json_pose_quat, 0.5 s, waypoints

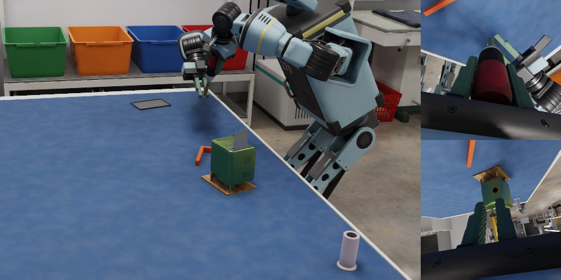R 522 152 195, 1 76 -64, -100 0 0, 14. L 521 239 319, 0 -50 -87, 50 -75 43, 37. Base. Camera 1120 2019 807, -30 -88 -37, -95 30 5
{"right": {"position": [0.522, 0.152, 0.195], "rotation": [0.300, -0.640, 0.642, 0.296], "gripper": 0.014}, "left": {"position": [0.521, 0.239, 0.319], "rotation": [0.249, 0.934, 0.249, -0.065], "gripper": 0.037}, "base": [0.000, 0.000, 0.000]}

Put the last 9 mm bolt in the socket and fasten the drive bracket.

{"right": {"position": [0.515, -0.041, 0.223], "rotation": [0.186, -0.681, 0.685, 0.180]}, "left": {"position": [0.515, 0.434, 0.363], "rotation": [0.078, 0.964, 0.255, -0.017], "gripper": 0.000}}
